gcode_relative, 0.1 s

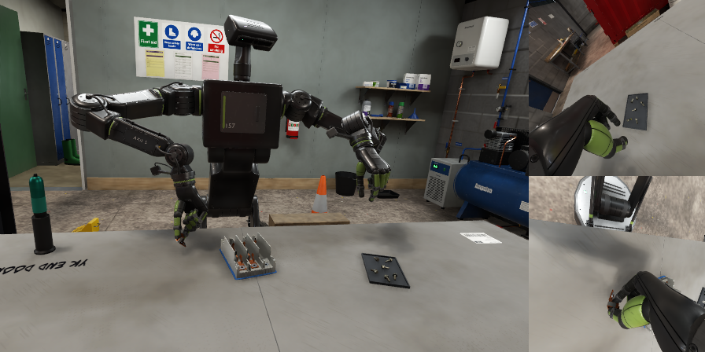R 414 -208 51, 63 -26 -73, -48 62 -63, 0, tips 16 38 124, 16 56 126, 6 45 63, -10 43 56, -22 42 51. L 454 315 174, 0 -1 -100, -97 -25 0, 11, tips 15 -28 125, 15 -65 126, 6 -44 74, -10 -40 65, -22 -39 59. Base. Camera 1237 -176 441, -94 22 -25, 21 98 6

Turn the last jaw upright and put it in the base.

T1 G91 G1 X0.1 Y1.3 Z-0.6 A4.5 B-2.3 C-4.3 S0.0
